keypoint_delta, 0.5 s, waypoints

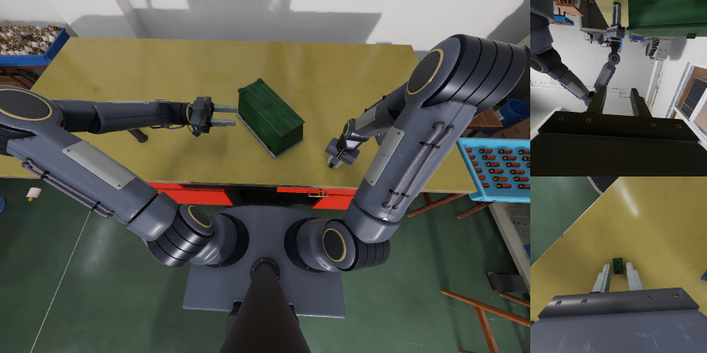R 297 688 357, 0 100 0, -82 0 57, 28. L -106 453 405, 100 1 -5, 5 0 100, 43. Base. Camera 1470, 0 92 39, 100 0 0

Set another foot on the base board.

R500508499476499515522499483 L500500500500500500500500500 B500500500
